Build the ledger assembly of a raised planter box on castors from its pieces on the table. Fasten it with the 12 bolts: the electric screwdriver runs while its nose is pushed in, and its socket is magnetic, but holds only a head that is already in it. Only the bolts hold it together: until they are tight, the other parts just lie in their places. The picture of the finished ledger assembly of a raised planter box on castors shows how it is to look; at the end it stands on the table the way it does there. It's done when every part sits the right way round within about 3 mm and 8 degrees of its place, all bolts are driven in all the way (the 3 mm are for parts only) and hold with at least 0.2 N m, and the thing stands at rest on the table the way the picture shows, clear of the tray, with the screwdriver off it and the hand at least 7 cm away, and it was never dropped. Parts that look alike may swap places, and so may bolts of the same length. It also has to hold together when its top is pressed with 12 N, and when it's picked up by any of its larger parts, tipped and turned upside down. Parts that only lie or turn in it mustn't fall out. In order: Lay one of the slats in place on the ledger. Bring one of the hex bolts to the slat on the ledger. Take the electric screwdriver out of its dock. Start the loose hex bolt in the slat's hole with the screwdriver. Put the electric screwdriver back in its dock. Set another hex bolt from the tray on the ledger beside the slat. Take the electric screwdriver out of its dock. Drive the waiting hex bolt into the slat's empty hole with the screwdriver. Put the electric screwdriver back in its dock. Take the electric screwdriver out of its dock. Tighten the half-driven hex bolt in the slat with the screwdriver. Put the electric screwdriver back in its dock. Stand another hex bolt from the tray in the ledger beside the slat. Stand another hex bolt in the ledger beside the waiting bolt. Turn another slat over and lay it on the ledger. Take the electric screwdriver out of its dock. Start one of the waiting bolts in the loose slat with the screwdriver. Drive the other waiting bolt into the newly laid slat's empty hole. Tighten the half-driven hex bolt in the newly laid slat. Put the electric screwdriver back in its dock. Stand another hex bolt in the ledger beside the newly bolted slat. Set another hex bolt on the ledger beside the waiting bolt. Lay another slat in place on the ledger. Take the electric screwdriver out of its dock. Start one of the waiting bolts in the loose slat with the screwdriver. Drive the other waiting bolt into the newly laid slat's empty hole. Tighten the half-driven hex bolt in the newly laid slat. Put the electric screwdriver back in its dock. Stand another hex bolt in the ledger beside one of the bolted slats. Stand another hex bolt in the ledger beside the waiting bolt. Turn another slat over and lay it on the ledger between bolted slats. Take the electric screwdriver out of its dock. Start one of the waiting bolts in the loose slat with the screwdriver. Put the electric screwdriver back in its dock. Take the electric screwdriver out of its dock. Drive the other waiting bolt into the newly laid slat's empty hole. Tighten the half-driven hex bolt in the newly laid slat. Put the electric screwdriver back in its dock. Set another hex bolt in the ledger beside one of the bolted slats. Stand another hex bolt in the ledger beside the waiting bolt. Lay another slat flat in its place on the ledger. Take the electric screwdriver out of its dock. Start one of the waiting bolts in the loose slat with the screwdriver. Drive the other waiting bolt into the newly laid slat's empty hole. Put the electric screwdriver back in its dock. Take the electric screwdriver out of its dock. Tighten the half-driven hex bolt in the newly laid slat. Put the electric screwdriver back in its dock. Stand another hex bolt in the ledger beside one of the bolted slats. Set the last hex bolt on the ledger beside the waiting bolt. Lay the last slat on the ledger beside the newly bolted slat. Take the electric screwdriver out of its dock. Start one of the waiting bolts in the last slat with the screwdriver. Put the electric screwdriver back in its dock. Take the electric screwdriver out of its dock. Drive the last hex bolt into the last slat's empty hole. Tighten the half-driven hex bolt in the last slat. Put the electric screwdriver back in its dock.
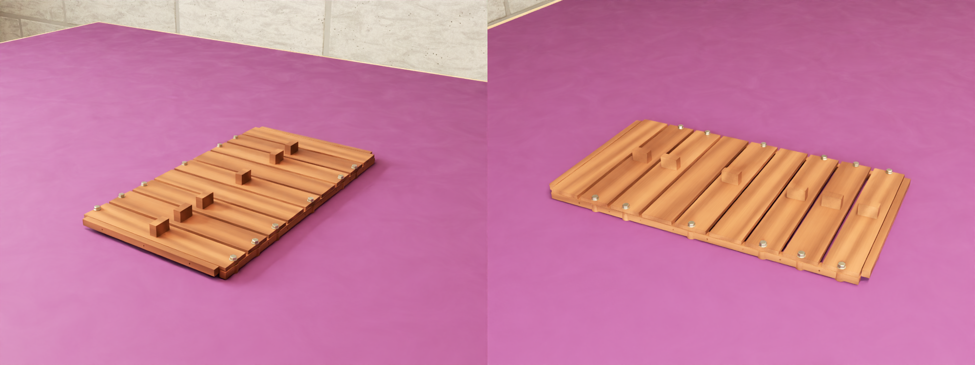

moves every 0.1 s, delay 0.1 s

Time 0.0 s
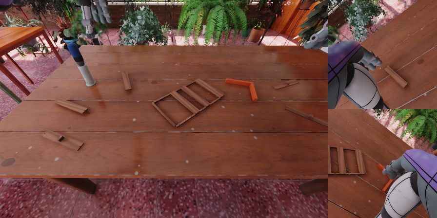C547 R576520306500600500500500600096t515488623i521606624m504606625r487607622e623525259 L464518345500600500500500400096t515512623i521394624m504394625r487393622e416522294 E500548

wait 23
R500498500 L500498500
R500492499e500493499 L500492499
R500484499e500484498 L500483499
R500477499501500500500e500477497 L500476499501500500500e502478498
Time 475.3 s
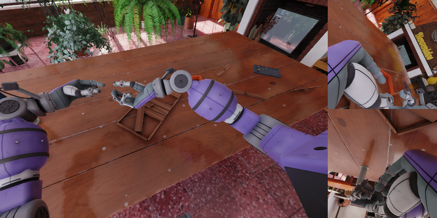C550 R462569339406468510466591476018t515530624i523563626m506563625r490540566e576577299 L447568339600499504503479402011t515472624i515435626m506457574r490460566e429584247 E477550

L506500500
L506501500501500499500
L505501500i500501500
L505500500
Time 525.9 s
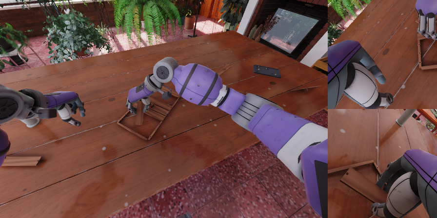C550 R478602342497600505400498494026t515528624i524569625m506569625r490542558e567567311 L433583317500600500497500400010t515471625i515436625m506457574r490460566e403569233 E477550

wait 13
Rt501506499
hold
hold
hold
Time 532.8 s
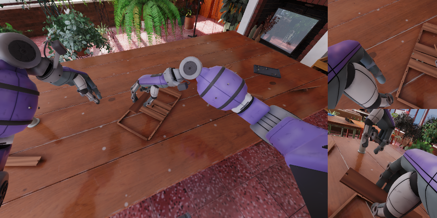C550 R481587340458589479412466532026t515528624i524569625m506569625r490542558e580571302 L444577335546586478521466408011t515472625i515435625m506457574r490460566e416564259 E477550

R505492498489509511500e513505487 L510500512492491487500
R505492498489509511500 L509500511492490487500
R505492497490510512500 L510500510491490488500
R505492498490510512500 L511501508491491488500e504494506
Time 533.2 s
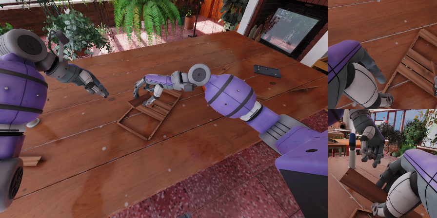C550 R482582339439574473426457552026t515528624i524569625m506569625r490542558e585574296 L449577341567570475525448419011t515472625i515435625m506457574r490460566e421562264 E477550

R505492498489510512500 L511500506491491487500
R504493497489510512500 L510500503491490487500e500500501
R503493496490510511500 L511501500492491488500e498502498
R503493496490510511500 L510500499492491488500
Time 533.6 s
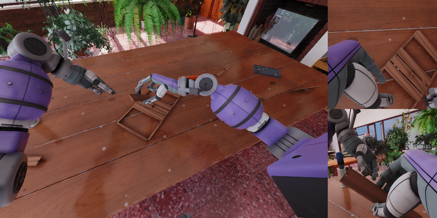C550 R484578338425560473440455567026t515528624i524569625m506569625r490542558e589578289 L454576343580555476524434429011t515472625i515435625m506457574r490460566e423560266 E477550

R504492497490509511500 L510500499492491487500
R504493496490509512500 L511501498491491487500
R504492496490510512500 L512501495491490487500
R503493496490510511500 L512501492491491487500e500514490
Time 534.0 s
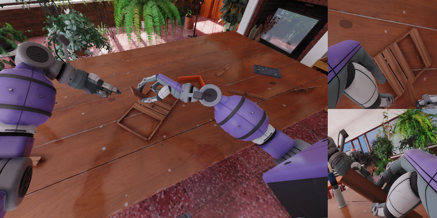C550 R485575336412542477458458581026t515528624i524569625m506569625r490542558e592581281 L459576343592536483519422441011t515472625i515435625m506457574r490460566e424563265 E477550

R503494497489510511500 L512501491491491487500e495512487
R503494497490510511500 L512501491491491487500
R502494497492508510500 L512501491491491487500
R502495498493506508500 L513501490491491487500
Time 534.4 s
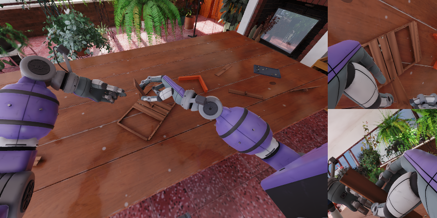C550 R486570335403523487480467592026t515528624i524569625m506569625r490542558e593584273 L465575340599513494509411456011t515472625i515435625m506457574r490460566e424570260 E477550

R502497499496504505500 L513501490492491488500
L512500491492492488500
L511500492492493489500e504514487
L508500494494495492500
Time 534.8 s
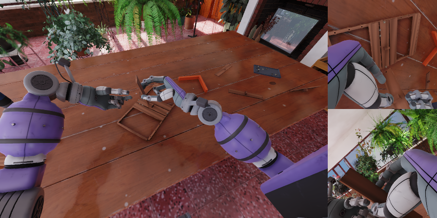C550 R487569335402516491486470595026t515528624i524569625m506569625r490542558e590588268 L471575336600495507497405468011t515472625i515435625m506457574r490460566e427578254 E477550

L505501496497497495500
R500499500
hold
L500500500500500500500
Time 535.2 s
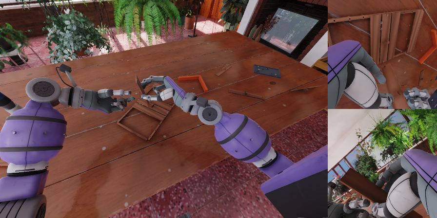C550 R487569335402516491486470595026t515528624i524569625m506569625r490542558e590588268 L473574335599489511493404472011t515472625i515435625m506457574r490460566e428581251 E477550

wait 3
R500500500499500500500
hold
Rt501507499
hold
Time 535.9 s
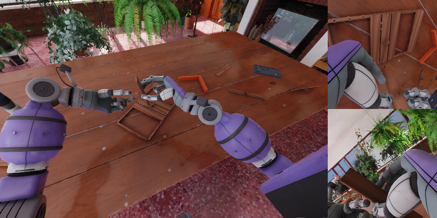C550 R487569335402516490486471595026t515528624i524569625m506569625r490542558e589588267 L473574335599489511493404472011t515472625i515435625m506457574r490460566e428581251 E477550

hold
hold
hold
L502500500
L504500500500500499500
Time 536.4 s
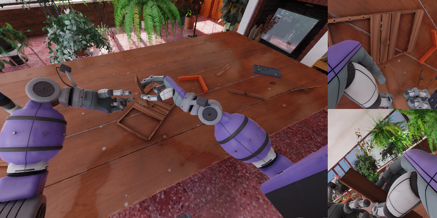C550 R487569335402516491486471595026t516528624i524569625m506569625r490542558e589588267 L473574335599489511493404472011t515472625i515435625m506457574r490460566e428581251 E477550

L506499500
L506499500
L506499500500499499500
L505499501t500499500i500501500
